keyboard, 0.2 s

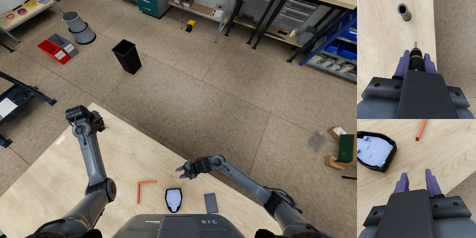R 8 865 -48, -68 69 -23, -53 -26 81, 40. L -499 698 249, -21 96 16, 76 6 65, 31. Base. Head 0 69. Camera 969, 0 93 36, 100 0 0

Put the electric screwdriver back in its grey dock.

L> a39 r2 w15 k1 q1 l2 x31
